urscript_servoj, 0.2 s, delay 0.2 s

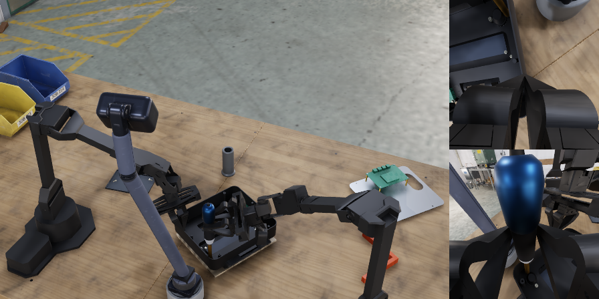R joints 64 1 125 95 50 59, 106 -23 185, -44 84 -32, 89 46 -1, 29. L joints 77 4 111 4 53 121, 142 80 98, 0 -22 -97, -72 67 -16, 0. Camera -810 -521 1282, 70 34 -63, 42 -91 -2
servoj([1.1123, 0.0193, 2.1800, 1.6589, 0.8809, 1.0288]) # right
rq_move(143) # right
servoj([1.3384, 0.0727, 1.9314, 0.0624, 0.9180, 2.1158]) # left
rq_move(255) # left

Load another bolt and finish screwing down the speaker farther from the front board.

servoj([1.1187, 0.0205, 2.1694, 1.6370, 0.8722, 1.0470]) # right
rq_move(161) # right
